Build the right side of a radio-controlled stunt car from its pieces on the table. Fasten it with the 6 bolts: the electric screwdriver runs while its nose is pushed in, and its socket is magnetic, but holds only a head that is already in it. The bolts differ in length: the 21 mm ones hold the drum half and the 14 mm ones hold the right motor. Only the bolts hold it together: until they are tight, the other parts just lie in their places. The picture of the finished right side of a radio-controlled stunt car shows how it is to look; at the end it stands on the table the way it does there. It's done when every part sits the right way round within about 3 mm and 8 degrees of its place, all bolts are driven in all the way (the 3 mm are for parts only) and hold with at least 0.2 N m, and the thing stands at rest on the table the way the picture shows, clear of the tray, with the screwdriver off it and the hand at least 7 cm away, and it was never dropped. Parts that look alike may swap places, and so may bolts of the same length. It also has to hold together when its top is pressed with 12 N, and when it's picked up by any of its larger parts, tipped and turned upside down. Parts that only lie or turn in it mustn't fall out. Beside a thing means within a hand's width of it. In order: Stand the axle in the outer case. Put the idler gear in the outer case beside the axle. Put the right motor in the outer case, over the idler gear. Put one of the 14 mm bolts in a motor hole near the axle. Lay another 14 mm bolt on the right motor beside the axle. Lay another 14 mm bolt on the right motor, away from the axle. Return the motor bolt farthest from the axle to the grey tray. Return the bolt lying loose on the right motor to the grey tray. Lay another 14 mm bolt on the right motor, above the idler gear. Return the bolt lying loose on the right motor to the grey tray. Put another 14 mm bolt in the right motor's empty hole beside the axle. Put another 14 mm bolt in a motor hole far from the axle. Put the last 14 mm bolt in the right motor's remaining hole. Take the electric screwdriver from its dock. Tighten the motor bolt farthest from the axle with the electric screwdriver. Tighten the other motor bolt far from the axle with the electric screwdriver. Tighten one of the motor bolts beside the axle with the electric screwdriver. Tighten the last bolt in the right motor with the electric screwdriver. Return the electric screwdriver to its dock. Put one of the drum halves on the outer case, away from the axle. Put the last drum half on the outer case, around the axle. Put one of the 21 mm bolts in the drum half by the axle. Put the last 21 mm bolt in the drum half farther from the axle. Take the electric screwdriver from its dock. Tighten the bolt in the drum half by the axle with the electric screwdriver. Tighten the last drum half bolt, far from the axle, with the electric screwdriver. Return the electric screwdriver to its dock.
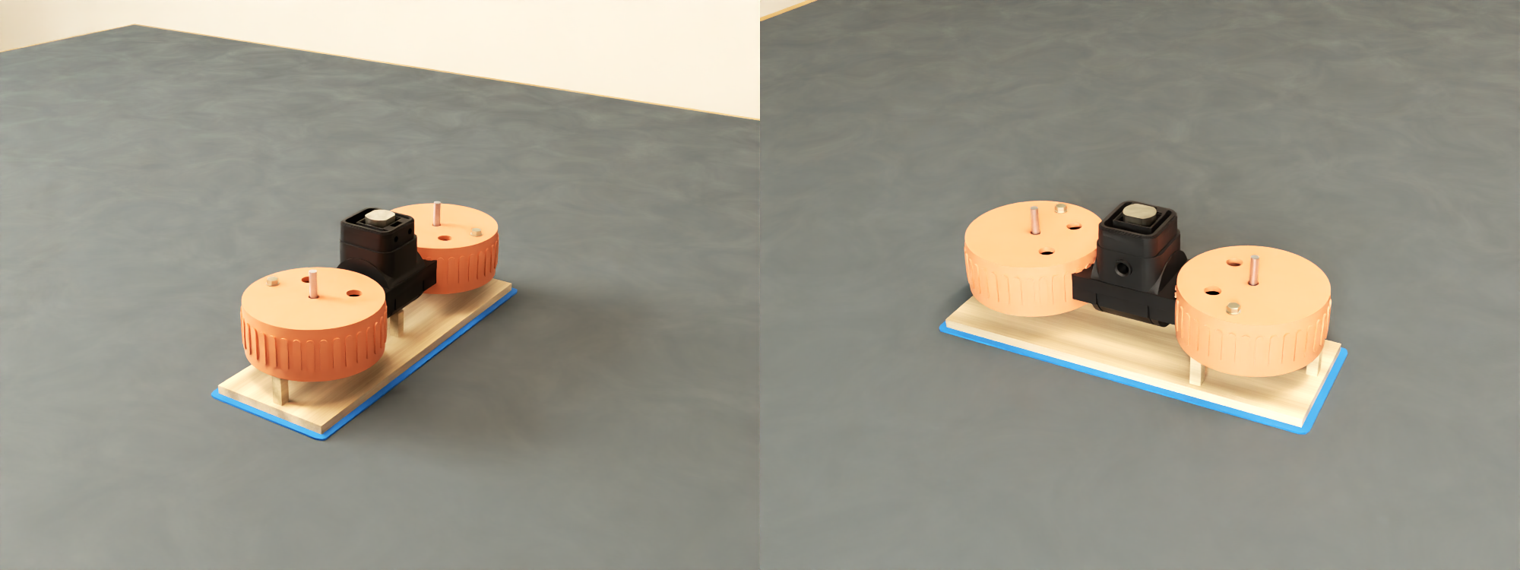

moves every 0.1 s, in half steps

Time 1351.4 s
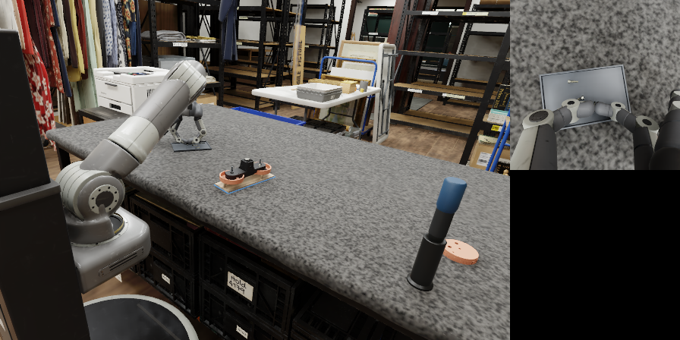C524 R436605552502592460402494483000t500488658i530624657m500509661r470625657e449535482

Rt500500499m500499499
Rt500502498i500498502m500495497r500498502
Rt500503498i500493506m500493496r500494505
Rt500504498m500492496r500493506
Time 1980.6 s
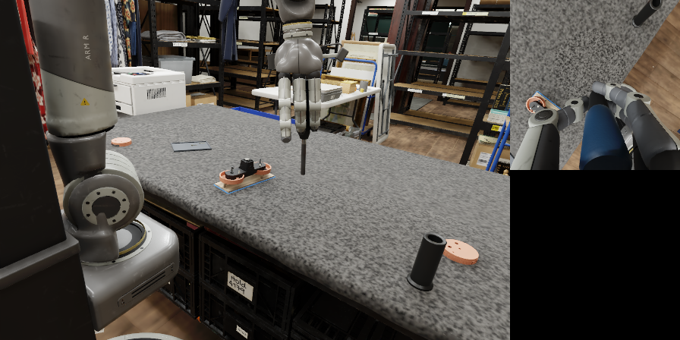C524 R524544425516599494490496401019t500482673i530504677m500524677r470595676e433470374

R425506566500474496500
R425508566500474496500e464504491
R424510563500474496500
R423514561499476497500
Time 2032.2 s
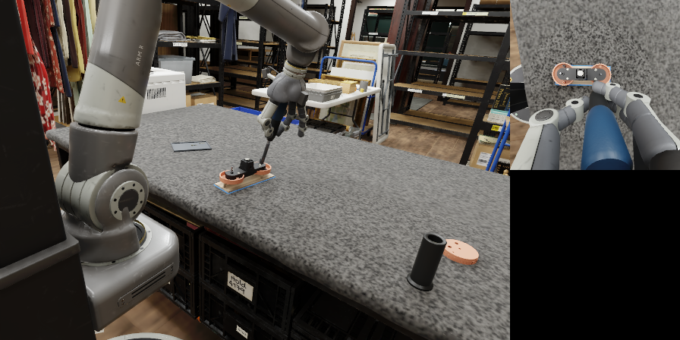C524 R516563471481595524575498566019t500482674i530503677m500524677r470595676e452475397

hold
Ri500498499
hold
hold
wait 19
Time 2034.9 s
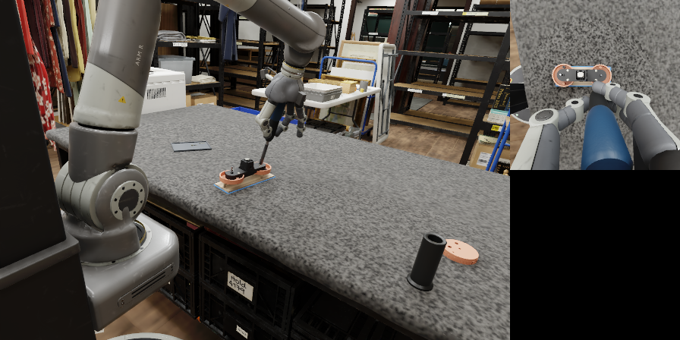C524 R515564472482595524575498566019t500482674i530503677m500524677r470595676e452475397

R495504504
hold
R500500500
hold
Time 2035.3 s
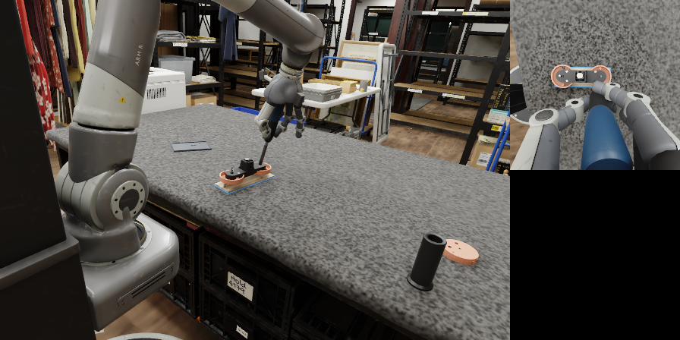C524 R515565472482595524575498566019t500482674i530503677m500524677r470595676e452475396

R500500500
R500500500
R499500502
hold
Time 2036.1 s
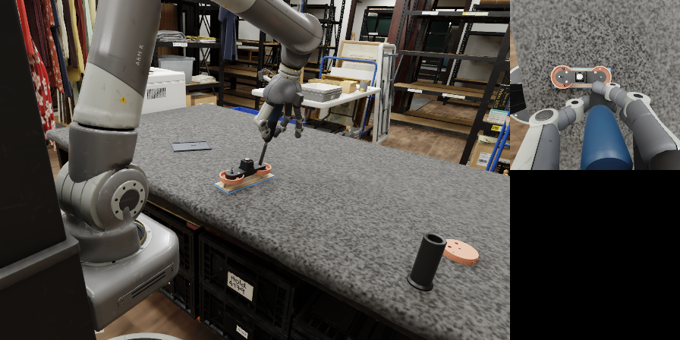C524 R514565473483596523576498566019t500482674i530503677m500524676r470595676e452475397

R489496512490500490500
R482496520483500486500
R478494524480500482500
R479496522480500482500i500499500
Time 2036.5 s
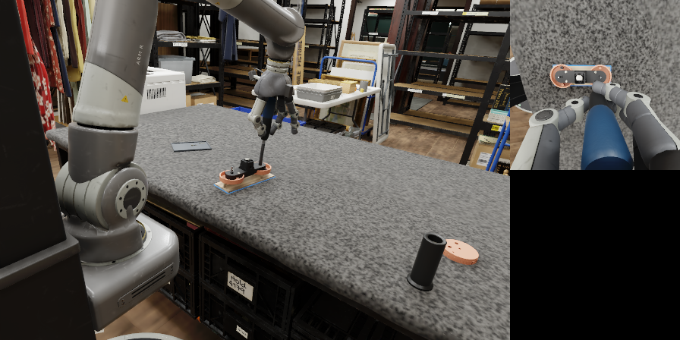C524 R511564477494599511575497566019t500482674i530503677m500524676r470595676e449475399

R484496516484500487500
R492496510491500491500
R498496504i500498499
hold
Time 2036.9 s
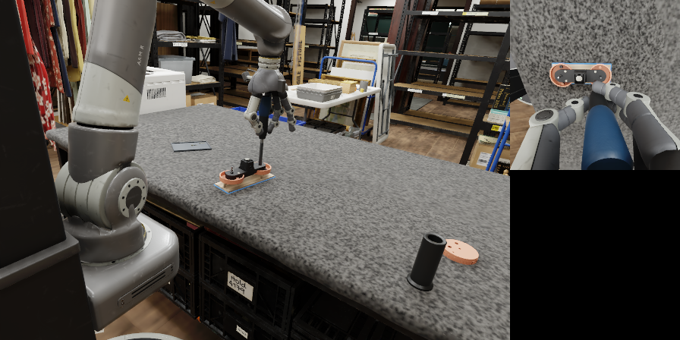C524 R509564479500600505575497566019t500482674i530503677m500524677r470595676e448475401

R500498500
hold
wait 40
R500500500
R500502500
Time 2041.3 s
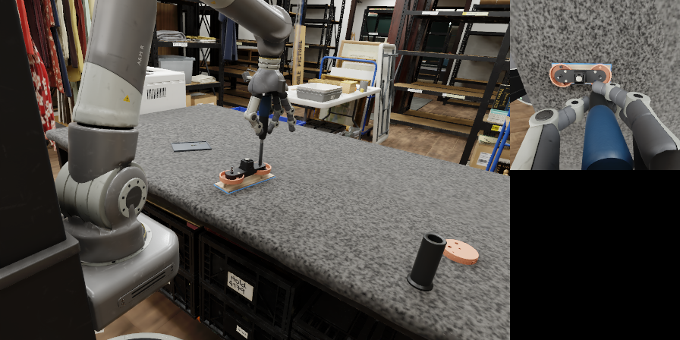C524 R509564479500600505575497566019t500482674i530503677m500524677r470595676e448475401

R498504499
R498506499
R500508500
R500508500
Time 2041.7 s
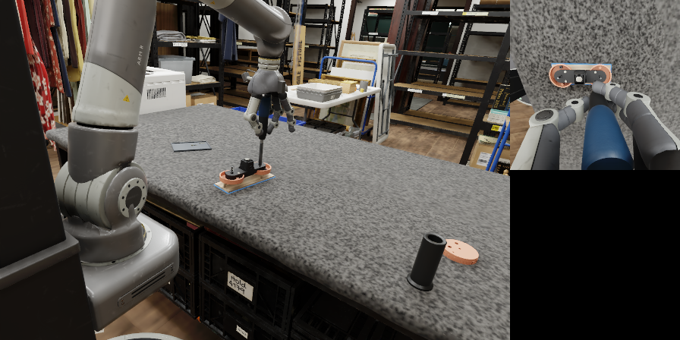C524 R509564479500600505575497566019t500482673i530503677m500524676r470595676e448475401

R500508500
R500508500
R501508498
R501508498
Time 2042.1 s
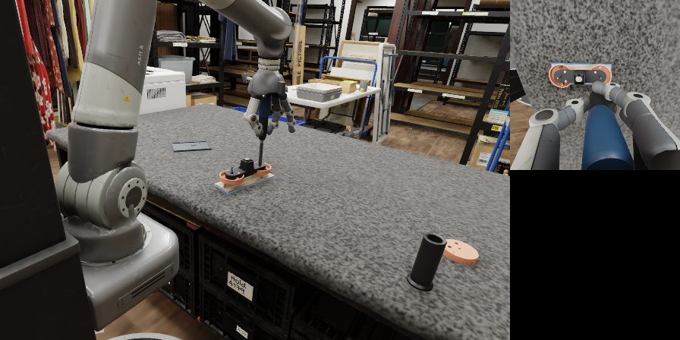C524 R509565479500600506575496566019t500482673i530503676m500524676r470595676e448475401

hold
R500508500497500501500
hold
R500508500
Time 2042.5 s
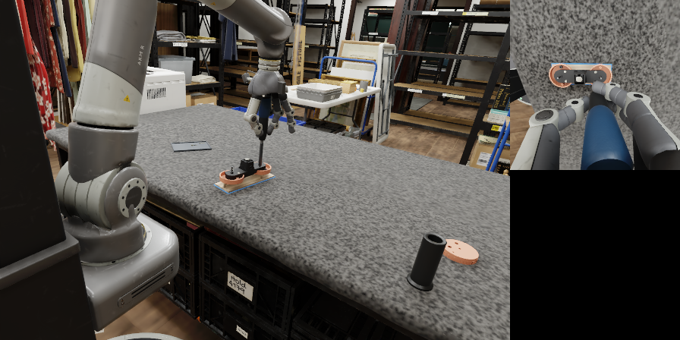C524 R509565479500600505575497566019t500482673i530503676m500524676r470595676e448475401

R500508500
hold
hold
R500508500
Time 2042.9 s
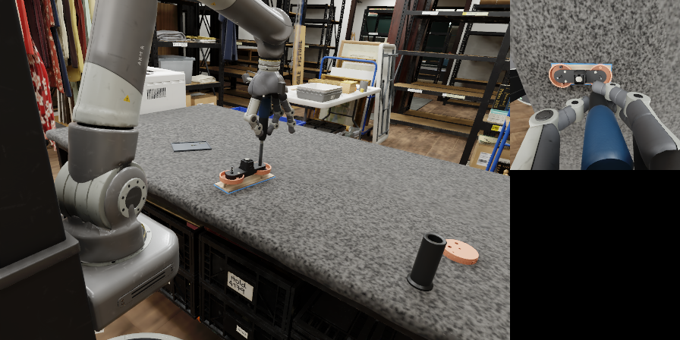C524 R509565479500600505575497566019t500482673i530503676m500524676r470595676e448475401

hold
hold
hold
hold
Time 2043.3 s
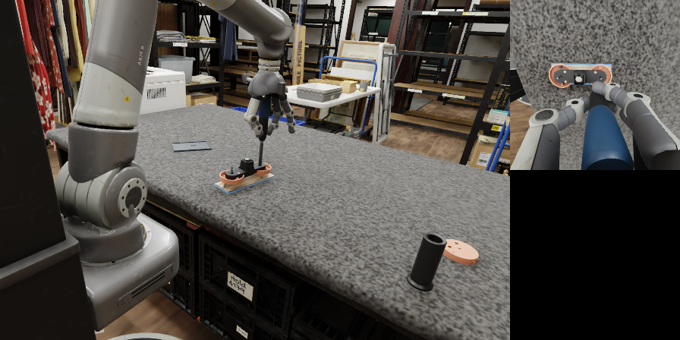C524 R509565479500600505575497566019t500482673i530503676m500524676r470595676e448475401

hold
hold
R501508498i500499500
hold
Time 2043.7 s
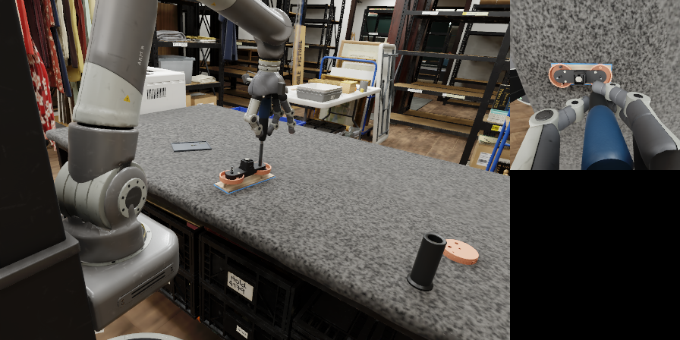C524 R509565479500600505575497566019t500482673i530503676m500524676r470595676e448475401

hold
R498508499
hold
hold
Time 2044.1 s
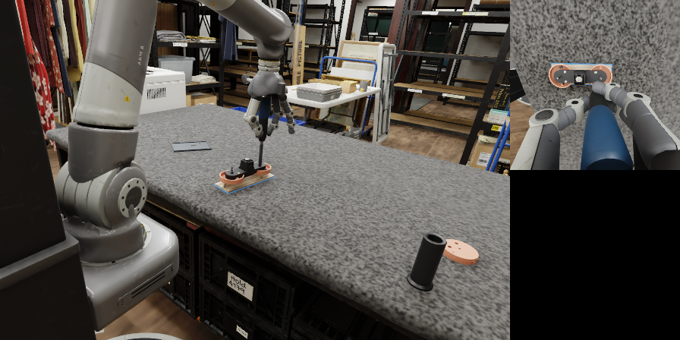C524 R509566479500600505575497566019t500482673i530503677m500525676r470595676e448475401

R500508500
hold
hold
R501508498
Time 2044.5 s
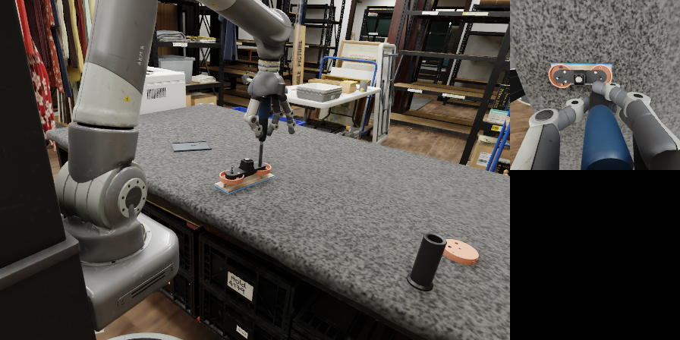C524 R509566479500600505575497566019t500482673i530503677m500525676r470595676e448475401

hold
hold
hold
hold
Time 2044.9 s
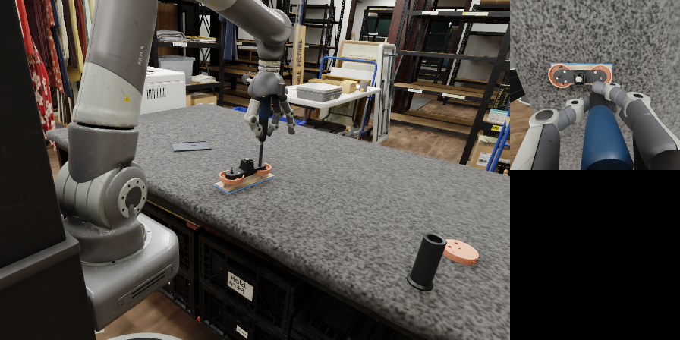C524 R509566479500600505575497566019t500482673i530503677m500525676r470595676e448475401

hold
hold
hold
hold
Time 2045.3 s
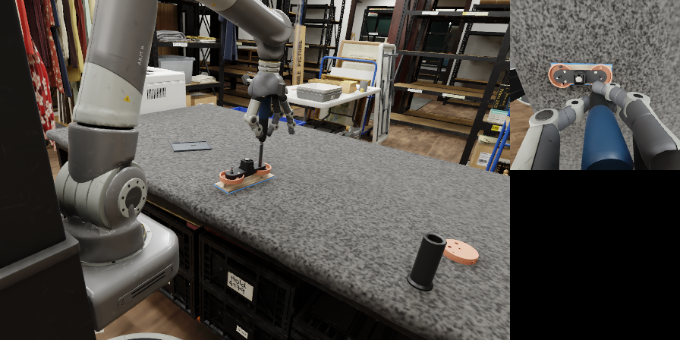C524 R509566479500600505575497566019t500482673i530503677m500525676r470595676e448475401

hold
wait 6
R501504498
R502500496503500504500
R508500489510500508500
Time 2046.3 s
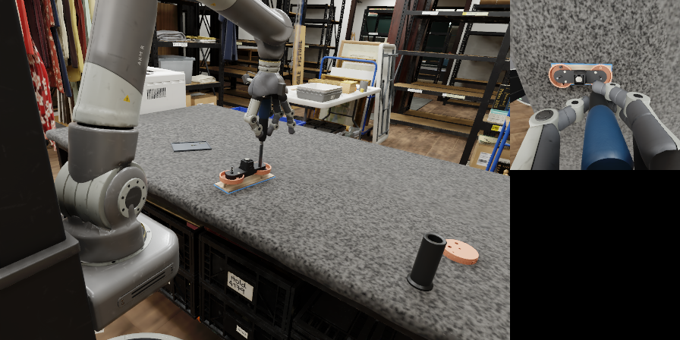C524 R509565478499600506575497566019t500482673i530503677m500525676r470595676e448475401

R518502480516500513500i500498499
R524504472521500520500
R529508468525500525500
R528512465528500524500
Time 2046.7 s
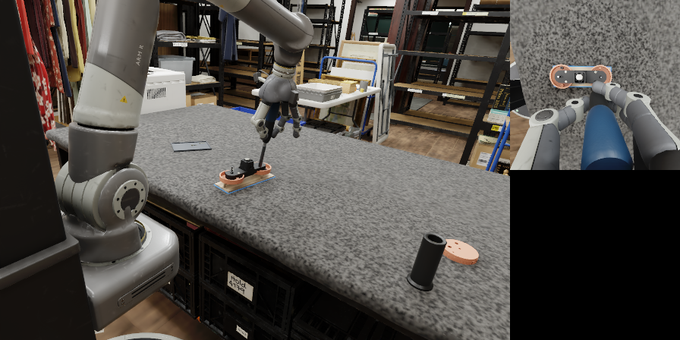C524 R514566474485597521575498566019t500482673i530503677m500525677r470595676e451475397

R526510469525500521500
R519502478518500517500
R511492488510502510500
R504486493504502505500
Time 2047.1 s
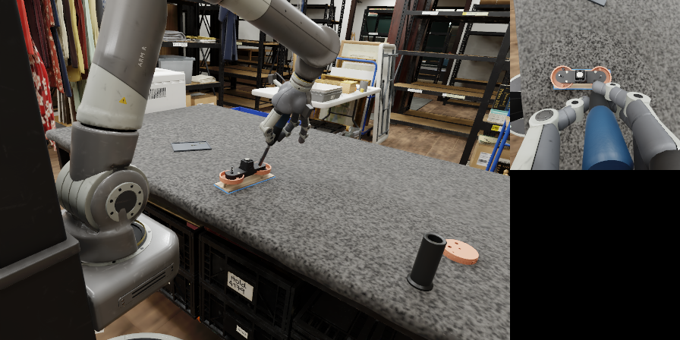C524 R518567469473590534576498565019t500482674i530503677m500525677r470595676e455475396

R501488498502500501500
hold
hold
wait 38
Ri500499500
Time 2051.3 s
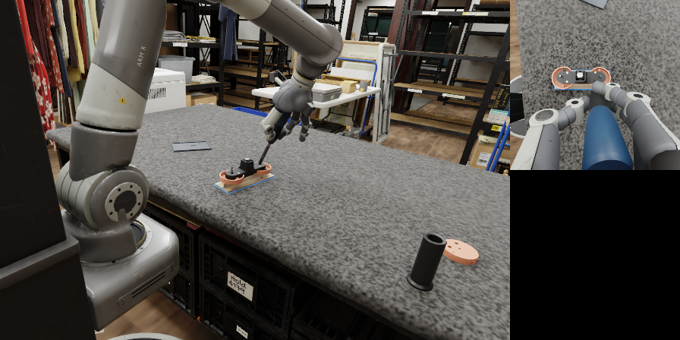C524 R518566469473590535576498565019t500482674i530503677m500525677r470595676e455475396

hold
hold
R496496503498500499500
R493492508497500496500i500498499
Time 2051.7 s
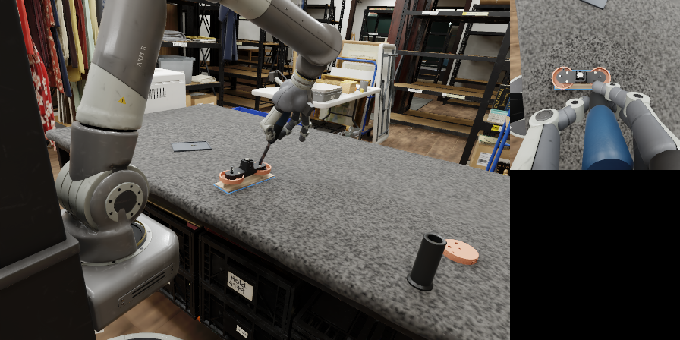C524 R518566469473590535576498565019t500482674i530504677m500525677r470595676e455475396

R489490512494500494500
R484490516492502493500
R482490520493502492500i500499499
R481490517491500491500
